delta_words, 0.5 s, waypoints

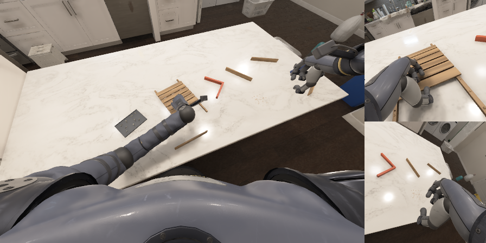R 391 321 315, 0 100 0, 19 0 98, 17, tips 17 25 107, 17 69 108, 7 44 74, -10 40 66, -22 39 59. L 12 584 419, 21 91 35, 56 18 -81, 18, tips 17 -24 106, 17 -70 108, 6 -44 74, -10 -40 66, -21 -39 60. Base. Camera 596, 0 89 47, 100 0 0

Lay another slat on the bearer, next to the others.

R right 0t500499500i500500500m500500499r500500500l500500500 L left 2 up 16 near 4 tipnear 2 tipright 1 close 1t500500500i500499500m500500500r500500500l500500500 B500500500
